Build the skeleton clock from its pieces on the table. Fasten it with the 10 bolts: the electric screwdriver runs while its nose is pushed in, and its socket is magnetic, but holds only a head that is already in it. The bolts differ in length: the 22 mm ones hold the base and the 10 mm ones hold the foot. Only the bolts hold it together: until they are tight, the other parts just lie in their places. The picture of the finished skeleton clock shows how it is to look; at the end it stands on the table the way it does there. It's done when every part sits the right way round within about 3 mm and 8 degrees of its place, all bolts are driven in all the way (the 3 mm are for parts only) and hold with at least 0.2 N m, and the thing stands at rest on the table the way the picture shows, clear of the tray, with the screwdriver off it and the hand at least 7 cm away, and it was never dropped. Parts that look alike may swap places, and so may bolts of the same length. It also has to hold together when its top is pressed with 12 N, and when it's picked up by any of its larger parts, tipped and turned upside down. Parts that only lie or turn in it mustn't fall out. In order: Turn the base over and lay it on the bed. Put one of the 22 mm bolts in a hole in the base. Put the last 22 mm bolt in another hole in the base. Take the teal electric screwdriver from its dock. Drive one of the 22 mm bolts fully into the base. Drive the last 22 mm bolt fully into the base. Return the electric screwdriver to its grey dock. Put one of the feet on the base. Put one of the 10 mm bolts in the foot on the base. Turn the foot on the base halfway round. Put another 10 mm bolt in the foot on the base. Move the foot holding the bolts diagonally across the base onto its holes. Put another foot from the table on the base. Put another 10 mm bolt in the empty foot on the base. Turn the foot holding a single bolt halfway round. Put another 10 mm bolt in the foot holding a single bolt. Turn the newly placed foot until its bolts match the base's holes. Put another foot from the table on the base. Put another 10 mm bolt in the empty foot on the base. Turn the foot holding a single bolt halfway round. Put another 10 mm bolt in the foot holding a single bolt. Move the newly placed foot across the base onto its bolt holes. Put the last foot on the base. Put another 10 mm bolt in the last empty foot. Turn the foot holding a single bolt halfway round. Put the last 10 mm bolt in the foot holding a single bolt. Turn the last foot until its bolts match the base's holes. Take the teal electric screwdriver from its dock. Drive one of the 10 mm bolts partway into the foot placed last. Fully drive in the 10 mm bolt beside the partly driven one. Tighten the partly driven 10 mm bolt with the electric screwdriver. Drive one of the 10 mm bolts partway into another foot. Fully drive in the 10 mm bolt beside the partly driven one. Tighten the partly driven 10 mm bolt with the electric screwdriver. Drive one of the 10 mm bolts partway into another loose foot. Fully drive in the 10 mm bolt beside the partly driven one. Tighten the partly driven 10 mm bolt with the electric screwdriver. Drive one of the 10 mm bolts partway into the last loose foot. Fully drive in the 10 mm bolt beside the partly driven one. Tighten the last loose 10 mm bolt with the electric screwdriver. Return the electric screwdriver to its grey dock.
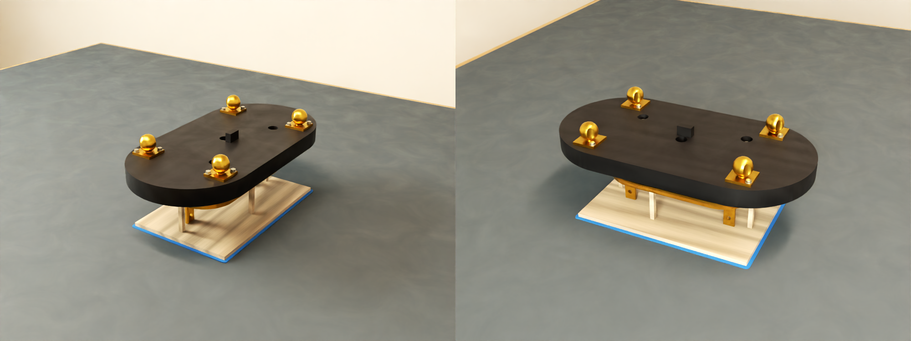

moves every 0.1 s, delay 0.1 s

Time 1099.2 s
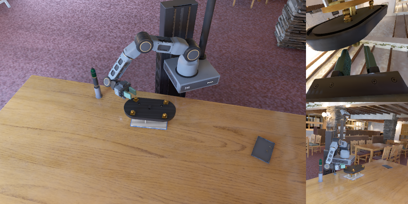C546 R473735489578498437563501578032e488673534

R505490494501497503503
R511481489502494505500
R517477483504490508500
R526485474507485512496
R533495467509481514500
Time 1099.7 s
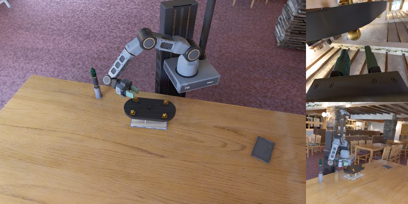C546 R479727482584509447553503585035e493665530

R536501465509479516500
R537502467508479518496
R538502469507478519496
R538501469506478520497
R537499468504478521500
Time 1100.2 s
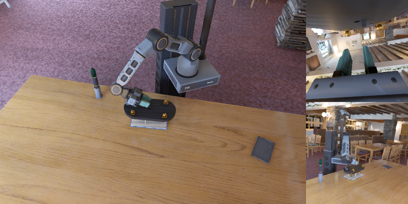C546 R499727464589544488514499599027e507656513

R537498468502477521500
R537501469500478521500
R538504469498479521500
R538506469497479520503
R538508468495480520496
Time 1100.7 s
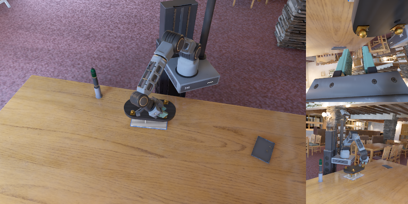C546 R520728446561576522473495596027e526650500

R537512469494482519500
R537514470493482518496
R538515470491482516497
R540514470490482515500
R541512472489483514500
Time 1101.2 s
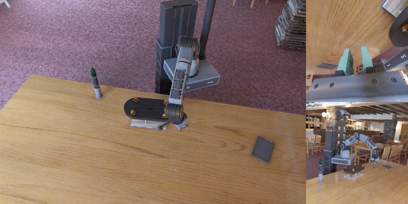C546 R541735428523594526443492582023e545651491

R543511472488483512496
R543510474488483510500
R544510475487484509500
R545511477487484508500
R547511480488484507500
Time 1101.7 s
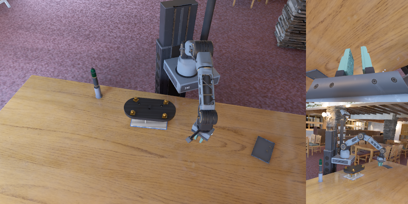C546 R565741413496600506421493561020e562654486

R548510482488484505500
R549509484488484504496
R551507486488484503500
R552506488488484503500
R552505492489485502500
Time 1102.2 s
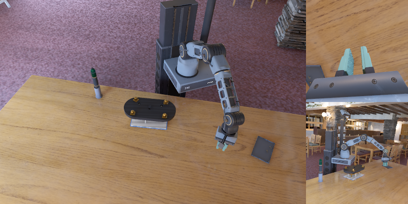C546 R592746404488597481406496535020e577658486

R552504496489485501500
R552503499490485500500
R553503500490485500497
R554502502490485499500
R554502506491485499500
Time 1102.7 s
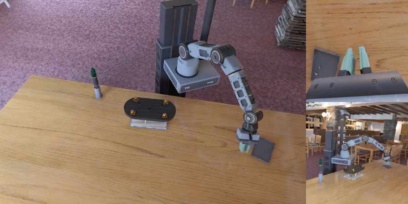C546 R622748402495591459400498507013e590661488

R554502510492485499500
R553502511492485498500
R553501513492485498500
R552502516493485498497
R549502518494486497500
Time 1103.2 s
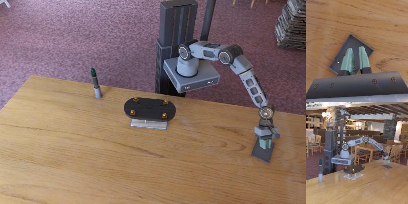C546 R652749408511584446402499478013e602665493

R544503518495487497500
R529510512496491498500
R515516506498495499500
R505514502
R501509501
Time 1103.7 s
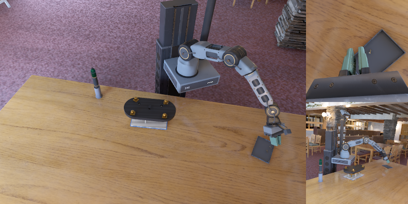C546 R669755414523579444408500462010e609670497

R499505500
R499502500
hold
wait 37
R500501500
R500505500
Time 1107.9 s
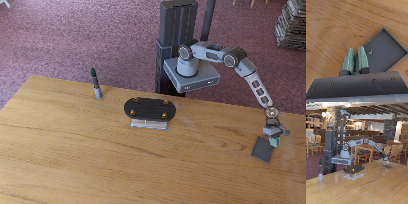C546 R669756414523579444408500462010e610671496

R500509500
R500512500500501500500
R499513501
R499512501
R500507501
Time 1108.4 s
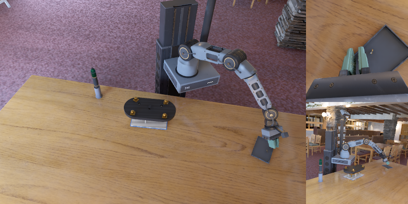C546 R669761414522579443407500463010e611675495

R500503500
R500501500
hold
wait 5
R500501500
R500503500499500500500
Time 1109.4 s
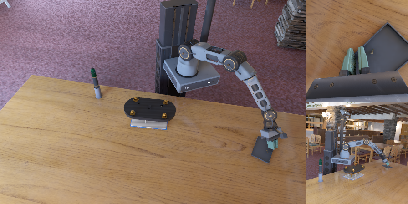C546 R669763415523579443407500463010e611676495

R500504500
R500504500
R500503500
R500500500
hold
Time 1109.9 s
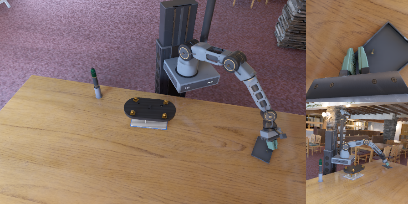C546 R669765415523579443407500463010e611677495

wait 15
R499500500500500500497
hold
hold
R500500500500500500507
R500500500500500500497
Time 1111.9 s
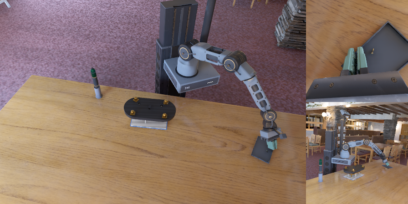C546 R669765415523579443407499463007e611677495

hold
hold
hold
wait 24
R500497500
R500494500
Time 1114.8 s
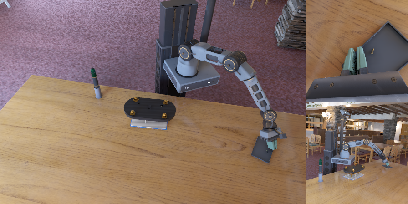C546 R669765415523579443407499463006e611677495

R496488498501501500500
R491484496501503500500
R477485490502507499500
R462489482504511498500
R452492479505514498500
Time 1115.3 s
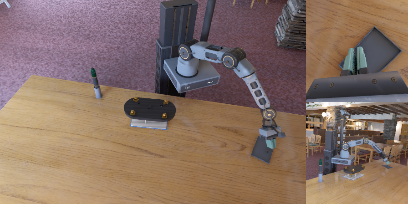C546 R662758411519580443405501470006e608671495

R448493480506515498500
R448493483506515498500
R447494485505516498500
R446494488505516497500
R447492490506516497500
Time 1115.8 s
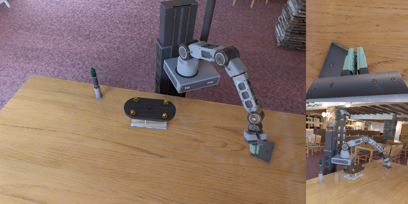C546 R633754402507585448400508499006e596665490

R445491492506516497500
R446492495505516497500
R445492497506516496500
R446492499506516496500
R446491502505517496500
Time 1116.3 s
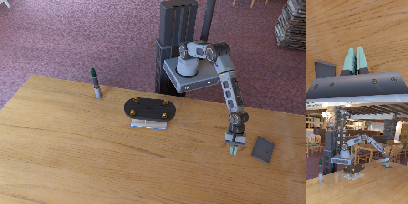C546 R602749399499590457406514531006e583657488

R445491505506517495500
R446492507506517494500
R447492509505517494500
R447491512505518494500
R449491514506518494500
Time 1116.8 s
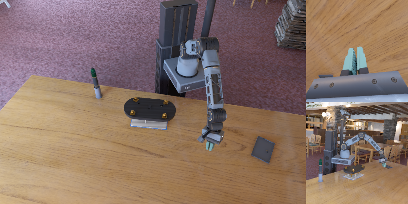C546 R572745403497594467423518561006e568650489

R449491516505518493500
R450491519505518492500
R451491522505519492500
R452491523504519491500
R453491525503520490500
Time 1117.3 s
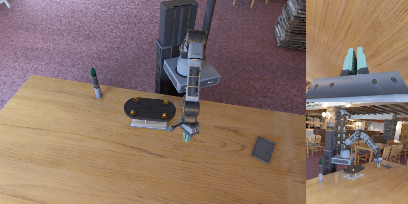C546 R544740414501597477453521585006e554644494

R455490527503520490500
R457490529502520490500
R458490530501521490500
R459489531501521489500
R460488533500521488500
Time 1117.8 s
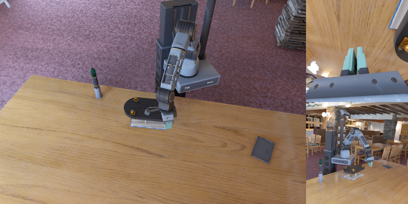C546 R520734430512596477494524597006e542638504

R460490536499523488500
R462493537498524489500
R464495538498524488500
R465496539497524488500
R466496540496525489500
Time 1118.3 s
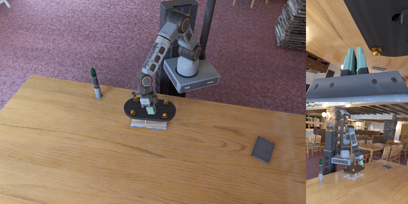C546 R499729451522591465542523588006e533632517

R468495542496527489500
R470495543495528489500
R472495544494527490500
R474498546494527490500
R476502548494529490500
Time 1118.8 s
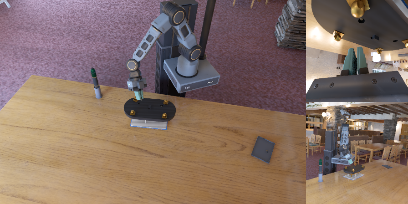C546 R482727475517582445584517551006e528629532

R482511543496526490500
R489520534498521491500
R494525521499514493500
R498524507500507497500
R500518499
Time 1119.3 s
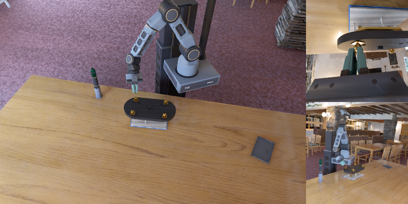C546 R475736493506576435599504514006e522630540

R501512498
R501506499
R500502499
hold
hold
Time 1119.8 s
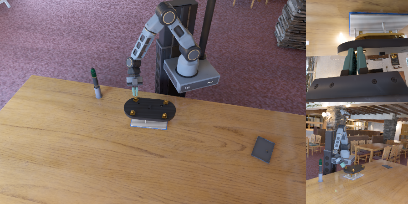C546 R475740492505576436599505513006e519632539

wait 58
R501501500500500498500
R501504499500500493500
R501506498501501491500
hold
R501501500500500499500
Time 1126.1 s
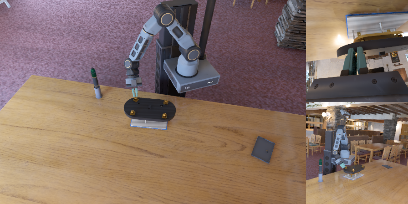C546 R475742492512576436599495512006e516634538

hold
hold
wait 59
R500502500
R500503500
R500503500
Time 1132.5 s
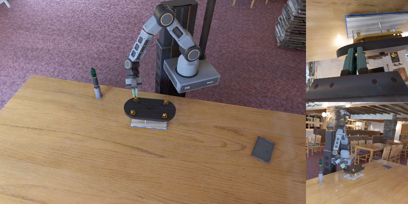C546 R475742492512576436599495513006e516634538

R500502500
R500502500
R500502500
hold
hold
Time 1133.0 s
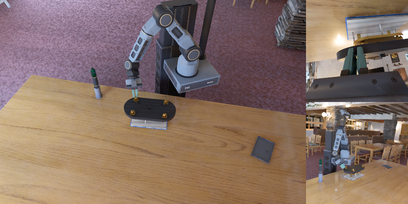C546 R475744492512576436599495513006e515635538

hold
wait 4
R500500500500499500506
hold
hold
hold
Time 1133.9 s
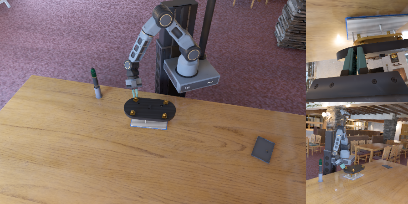C546 R475744492512576436599495513008e515635538

hold
hold
R500499501
R500496503
R499493505
